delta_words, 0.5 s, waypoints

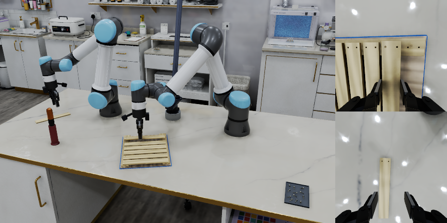R -730 797 1938, 8 100 -3, 61 -7 -79, 55. L -165 853 1600, 1 99 -14, -7 14 99, 36. Camera 905, -1 41 91, 100 2 0

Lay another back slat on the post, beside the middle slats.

R left 11 down 27 away 11 tipaway 2 cw 3 tipleft 5 open 1 L right 0 close 5
